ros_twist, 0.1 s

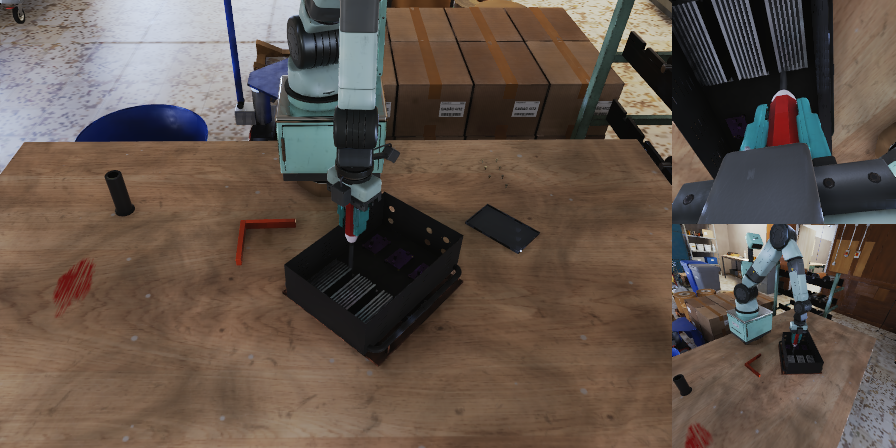R 382 41 172, -1 0 -100, -69 -73 1, 27. Camera 1176 1 897, -74 1 -67, 1 100 0

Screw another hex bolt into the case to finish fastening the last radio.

twist: {linear: {x: -0.001, y: -0.001, z: 0.138}, angular: {x: 0.00, y: 0.00, z: 0.00}}
gripper: {position: 0.000}
